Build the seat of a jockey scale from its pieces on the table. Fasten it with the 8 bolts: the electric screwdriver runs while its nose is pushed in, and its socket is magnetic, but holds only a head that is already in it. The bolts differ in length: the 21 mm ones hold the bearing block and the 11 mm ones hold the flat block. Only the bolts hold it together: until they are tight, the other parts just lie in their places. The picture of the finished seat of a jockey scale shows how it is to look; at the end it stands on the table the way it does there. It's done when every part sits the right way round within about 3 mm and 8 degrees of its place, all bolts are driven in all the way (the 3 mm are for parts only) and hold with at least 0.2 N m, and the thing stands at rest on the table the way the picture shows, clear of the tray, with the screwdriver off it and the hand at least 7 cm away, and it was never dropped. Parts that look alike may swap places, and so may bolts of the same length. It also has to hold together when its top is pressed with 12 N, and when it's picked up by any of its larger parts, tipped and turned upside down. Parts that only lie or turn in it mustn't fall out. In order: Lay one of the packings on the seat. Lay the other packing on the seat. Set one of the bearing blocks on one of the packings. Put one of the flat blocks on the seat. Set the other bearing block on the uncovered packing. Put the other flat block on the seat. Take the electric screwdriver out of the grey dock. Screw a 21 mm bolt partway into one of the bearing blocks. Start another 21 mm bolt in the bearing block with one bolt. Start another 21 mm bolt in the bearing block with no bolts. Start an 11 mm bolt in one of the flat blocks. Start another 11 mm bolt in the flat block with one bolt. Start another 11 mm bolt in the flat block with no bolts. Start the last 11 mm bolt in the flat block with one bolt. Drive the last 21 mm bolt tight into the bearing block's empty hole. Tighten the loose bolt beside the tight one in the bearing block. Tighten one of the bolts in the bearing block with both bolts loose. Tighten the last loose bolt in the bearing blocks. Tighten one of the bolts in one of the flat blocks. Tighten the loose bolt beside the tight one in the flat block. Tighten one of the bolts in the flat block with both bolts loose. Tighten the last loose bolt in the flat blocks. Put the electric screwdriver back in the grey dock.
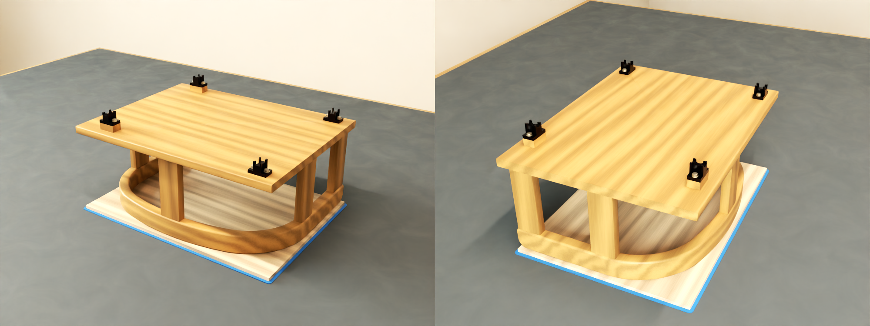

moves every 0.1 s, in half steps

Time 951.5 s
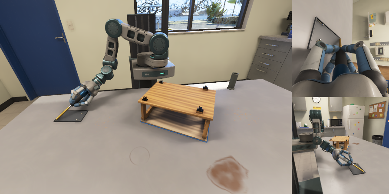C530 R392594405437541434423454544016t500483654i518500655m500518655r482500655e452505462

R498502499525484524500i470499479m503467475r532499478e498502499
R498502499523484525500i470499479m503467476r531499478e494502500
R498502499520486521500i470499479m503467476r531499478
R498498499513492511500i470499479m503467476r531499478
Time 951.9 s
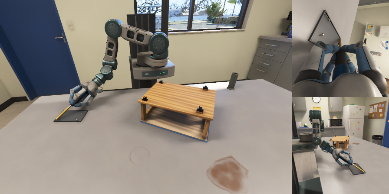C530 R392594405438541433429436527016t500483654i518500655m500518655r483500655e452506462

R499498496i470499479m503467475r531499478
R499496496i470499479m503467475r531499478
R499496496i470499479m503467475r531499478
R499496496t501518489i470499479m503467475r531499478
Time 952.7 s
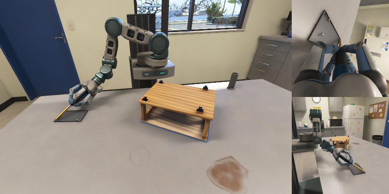C530 R392592405438542434428435526016t500483654i518500655m500518655r482500655e453504461

R506496507i470499479m503467476r532499478
R506496509i470499479m503467476r532499478e496500509
R506492509i470499478m503467475r531499477
R504486505505500496500i470499478m503467475r531499477e498474499
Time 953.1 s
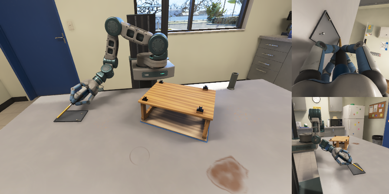C530 R393591407438542434428435526016t500483654i518500655m500518655r482500655e453503463

R500472500511500493500i470499479m503467476r532499478
R492458494519500485500i470499479m503467476r532499478
R488446487527498476500i470499479m503467476r531499478
R479446485530498473500i470499479m503467476r531499478
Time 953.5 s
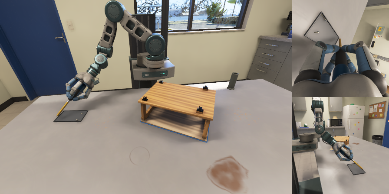C530 R392583405445559441420442516016t500483654i518500655m500518655r482500655e457486456

R471452483532500473500i470499479m503467476r532499478
R466456480532502473500i470499479m503467476r532499478
R465458476532502473500i470499479m503467476r532499478
R464462475532502473500i470499479m503467475r531499478
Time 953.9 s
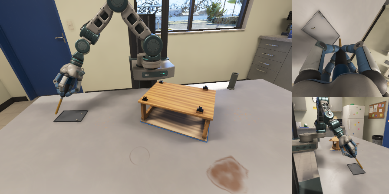C530 R385574401460581458410458505016t500483654i518500655m500517655r483500655e463475446

R462464473530500473500i470499479m503467475r531499478
R460468474530500473500i470499479m503467475r531499478
R458472474530500473500i470499479m503467476r531499478
R459476470530500473500i470499479m503467475r531499478
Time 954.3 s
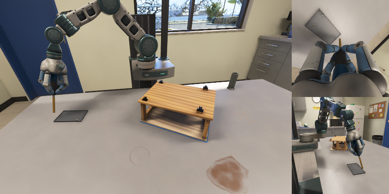C530 R377568396479595478403477498016t500483654i518500655m500518655r483500655e454478437

R458480468530500473500i470499479m503467475r531499478
R459484465530500473500i470499479m503467475r531499478
R464490468527500476500i470499479m503467475r531499478
R476494480518498483500t501518490i470499479m503467475r531499478
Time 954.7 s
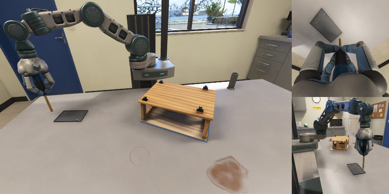C530 R369566390498600498400498495016t500483654i518500655m500518655r483500655e435490427

R489496489508498492500t501518490i470499479m503467475r531499478
R496496495i470499479m503467475r531499478
R501498498500500500500i470499479m503467475r531499478
Ri470499479m503467475r531499478
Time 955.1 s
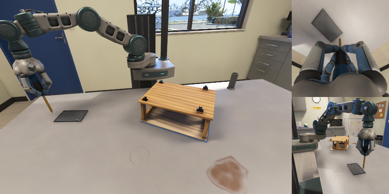C530 R368565389500600501400500495016t500483654i518500655m500518655r483500655e430494425

Ri470499479m503467475r531499478
R500496500i470499479m503467475r531499478
Ri470499479m503467475r531499478
Ri470499479m503467475r531499478
Ri470499479m503467475r531499478
Ri470499479m503467475r531499478
